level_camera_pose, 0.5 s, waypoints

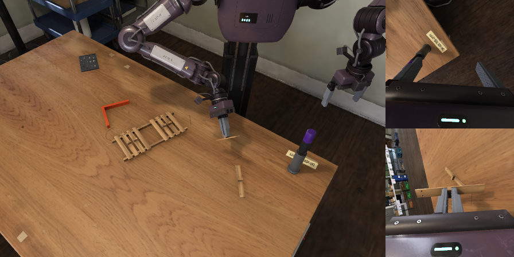R 135 828 709, 21 62 -76, -41 76 50, 7. L 518 671 732, -1 100 0, 98 1 21, 110. Base. Camera 964, 1 75 66, 100 -1 0
R534707427521562424459576550007 L629668433499600500598501521110 B500500500

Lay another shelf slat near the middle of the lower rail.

R520719416490580440486558580000
